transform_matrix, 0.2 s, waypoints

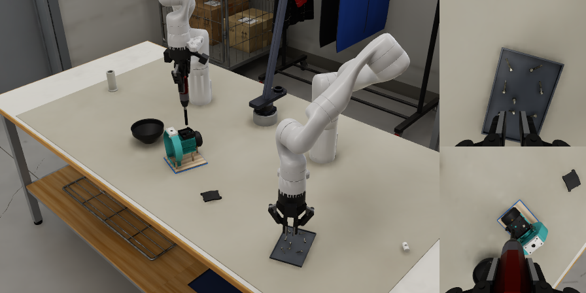R 393 -30 305, 0 0 -100, 87 50 0, 30. L 504 540 73, 0 0 -100, -58 81 0, 15. Camera 1416 1238 1095, -57 -61 -54, -71 70 -4
right matrix: -0.501 0.865 -0.005 0.393 0.865 0.501 0.000 -0.030 0.002 -0.004 -1.000 0.305; gripper: 0.030
left matrix: -0.812 -0.584 0.002 0.504 -0.584 0.812 0.000 0.540 -0.001 -0.001 -1.000 0.073; gripper: 0.015

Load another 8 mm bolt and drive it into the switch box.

right matrix: -0.501 0.865 -0.005 0.393 0.865 0.501 0.000 -0.030 0.002 -0.004 -1.000 0.304; gripper: 0.019
left matrix: -0.811 -0.584 0.002 0.504 -0.584 0.811 0.000 0.540 -0.001 -0.001 -1.000 0.073
